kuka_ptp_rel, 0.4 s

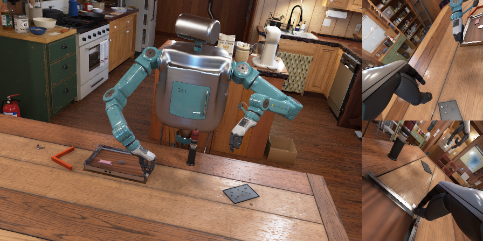R joints 53 28 -55 70 90 -65 -67, 508 -111 56, 0 9 -100, 3 100 9, 0, tips 15 38 125, 16 56 125, 7 45 64. L joints 51 62 -38 121 67 -72 17, 471 256 244, 0 0 -100, -86 51 0, 15, tips 15 -26 125, 15 -68 125, 6 -43 74. Torso joints 320. Base. Camera 1666 135 911, -89 -10 -44, -16 98 12

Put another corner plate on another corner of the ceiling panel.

R: PTP_REL {A1 -1.38, A2 0.29, A3 1.06, A4 -0.85, A5 1.34, A6 0.89, A7 -1.97}
R: GRIP(0.3)
